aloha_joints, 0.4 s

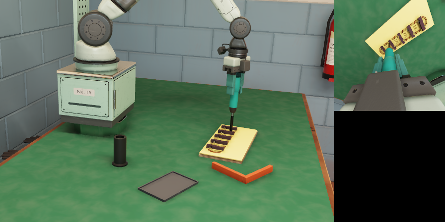R joints -19 41 -10 101 9 39 38, 486 68 179, 0 -2 -100, -55 -83 1, 34. Camera 577 -1385 552, -21 93 -31, 97 24 4
[-0.332, 0.715, -0.172, 1.766, 0.150, 0.675, 0.668, 0.36]

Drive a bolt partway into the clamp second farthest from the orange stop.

[-0.332, 0.716, -0.171, 1.766, 0.151, 0.673, 0.667, 0.00]
